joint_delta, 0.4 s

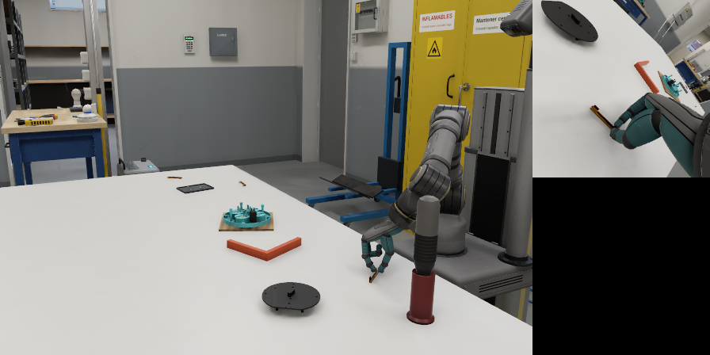R joints -46 25 -6 88 -32 72 104, 456 226 13, -4 5 -100, 62 -79 -7, 0, tips 13 32 103, 14 48 104, 6 37 54. Torso joints 309. Base. Camera 1065 1016 448, -39 -89 -23, -91 41 -1

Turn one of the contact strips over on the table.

R528473496535487447436501t500501500i500498499m500500501 B500500500
